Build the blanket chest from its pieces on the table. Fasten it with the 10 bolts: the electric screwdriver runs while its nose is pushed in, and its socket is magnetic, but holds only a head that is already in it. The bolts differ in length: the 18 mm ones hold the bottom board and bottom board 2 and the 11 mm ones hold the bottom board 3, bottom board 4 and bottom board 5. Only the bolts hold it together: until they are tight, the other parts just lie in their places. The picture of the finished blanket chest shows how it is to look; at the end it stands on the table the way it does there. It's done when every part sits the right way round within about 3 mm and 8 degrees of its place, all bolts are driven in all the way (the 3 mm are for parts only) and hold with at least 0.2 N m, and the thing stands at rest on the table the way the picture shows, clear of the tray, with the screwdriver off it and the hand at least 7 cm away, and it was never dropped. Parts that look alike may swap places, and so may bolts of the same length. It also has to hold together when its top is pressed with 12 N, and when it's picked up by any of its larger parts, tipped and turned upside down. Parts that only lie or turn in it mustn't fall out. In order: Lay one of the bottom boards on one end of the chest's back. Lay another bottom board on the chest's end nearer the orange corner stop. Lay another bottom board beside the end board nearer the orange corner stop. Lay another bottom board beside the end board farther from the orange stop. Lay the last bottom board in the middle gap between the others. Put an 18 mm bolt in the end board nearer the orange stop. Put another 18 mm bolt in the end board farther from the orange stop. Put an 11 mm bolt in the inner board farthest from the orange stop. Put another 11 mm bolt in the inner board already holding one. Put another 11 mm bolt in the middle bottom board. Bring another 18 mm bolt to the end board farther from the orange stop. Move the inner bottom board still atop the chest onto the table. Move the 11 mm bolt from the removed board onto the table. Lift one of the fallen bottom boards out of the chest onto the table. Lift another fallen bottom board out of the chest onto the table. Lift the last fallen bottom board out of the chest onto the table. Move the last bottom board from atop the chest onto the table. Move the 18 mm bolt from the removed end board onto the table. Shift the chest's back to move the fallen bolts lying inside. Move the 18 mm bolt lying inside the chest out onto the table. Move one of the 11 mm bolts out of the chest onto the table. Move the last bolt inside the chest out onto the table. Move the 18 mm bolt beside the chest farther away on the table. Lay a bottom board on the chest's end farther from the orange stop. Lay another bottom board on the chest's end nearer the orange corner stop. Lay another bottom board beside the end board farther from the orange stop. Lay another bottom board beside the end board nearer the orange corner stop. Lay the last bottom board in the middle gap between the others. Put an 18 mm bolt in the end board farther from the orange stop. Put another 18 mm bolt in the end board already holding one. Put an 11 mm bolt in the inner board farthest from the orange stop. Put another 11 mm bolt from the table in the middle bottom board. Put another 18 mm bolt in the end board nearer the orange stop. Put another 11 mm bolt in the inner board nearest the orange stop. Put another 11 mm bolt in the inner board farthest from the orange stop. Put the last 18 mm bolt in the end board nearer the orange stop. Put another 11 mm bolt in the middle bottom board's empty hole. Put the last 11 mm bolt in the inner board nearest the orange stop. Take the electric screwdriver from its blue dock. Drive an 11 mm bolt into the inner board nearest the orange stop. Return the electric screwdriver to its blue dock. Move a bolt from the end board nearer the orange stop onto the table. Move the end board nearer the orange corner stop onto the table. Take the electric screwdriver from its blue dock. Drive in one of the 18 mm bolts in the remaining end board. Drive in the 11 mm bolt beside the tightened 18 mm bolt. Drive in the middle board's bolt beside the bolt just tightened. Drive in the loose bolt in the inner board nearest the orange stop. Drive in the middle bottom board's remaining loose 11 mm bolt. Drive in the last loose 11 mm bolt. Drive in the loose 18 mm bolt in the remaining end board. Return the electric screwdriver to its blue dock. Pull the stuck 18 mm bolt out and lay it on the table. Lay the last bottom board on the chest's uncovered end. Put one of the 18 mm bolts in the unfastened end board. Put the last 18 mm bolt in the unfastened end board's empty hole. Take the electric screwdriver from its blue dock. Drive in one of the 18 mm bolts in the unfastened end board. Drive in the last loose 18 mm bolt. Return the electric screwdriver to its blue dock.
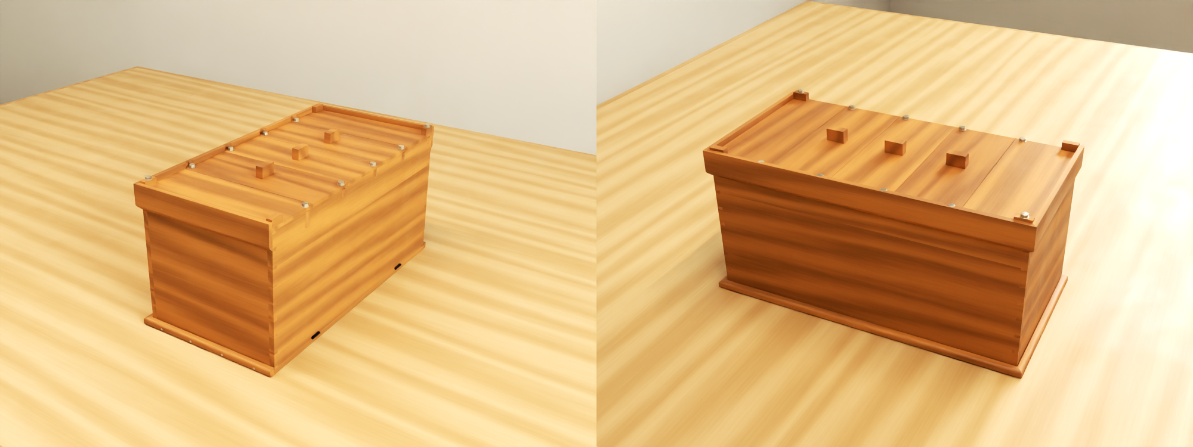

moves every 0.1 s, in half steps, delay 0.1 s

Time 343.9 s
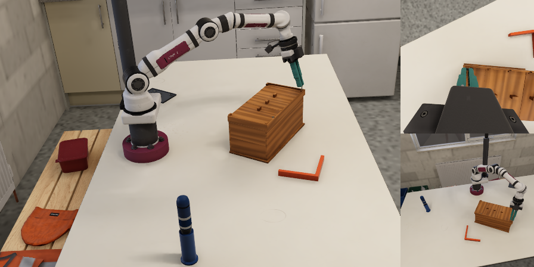C529 R579703685526595483445500416005

hold
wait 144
R500500500500500500509
R500502498
R500506498
R502508498500500500508
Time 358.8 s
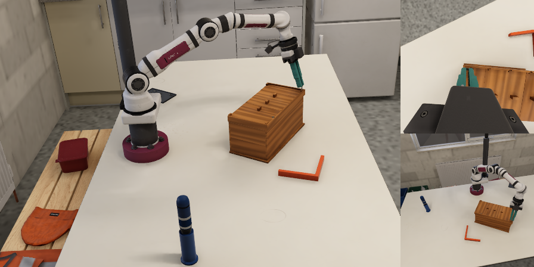C529 R579703685526595483445500416005

R502508500500500500514
R500504500500500500506
R500502500
hold
hold
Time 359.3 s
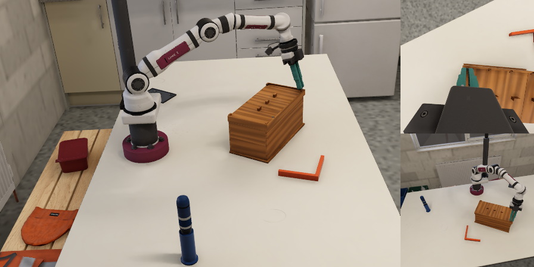C529 R579704684526595483445500416006

hold
hold
R500494500
R498488500
R492476504
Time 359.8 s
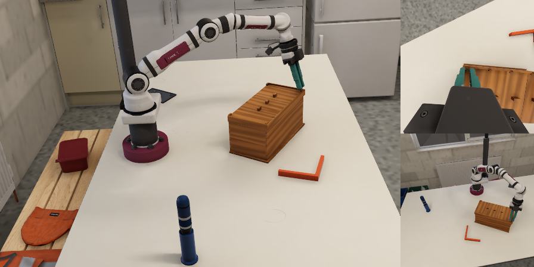C529 R579704684526595483445500416012

R483466511502502500510
R467462524506504500500
R452466537510506499500
R433478550512508499500
R419490556512508501500
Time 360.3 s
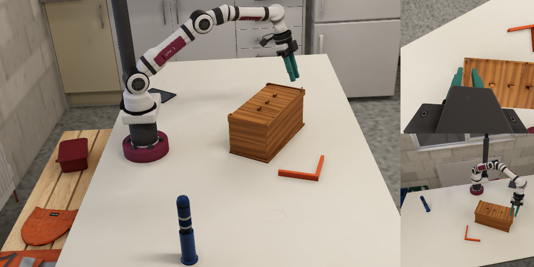C529 R573696689527595486443504418022

R411502561512506501500
R409510561510506501500
R409516559510508503500
R409518557510506505500
R411522557508506506500
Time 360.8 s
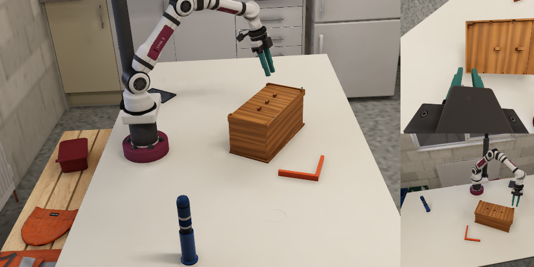C529 R551697704527596494438512422022

R413526559508506504500
R411530561508506504500
R407530563508506506500
R411530561506504506500
R417530559506504506500
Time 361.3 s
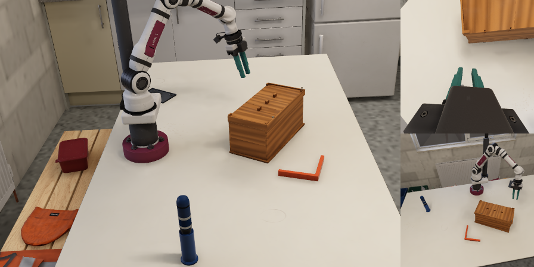C529 R528703720524597499434516427022

R419532556506506506500
R417534559508506506500
R415538561508504506500
R415540561506504506500
R413546559506504506500
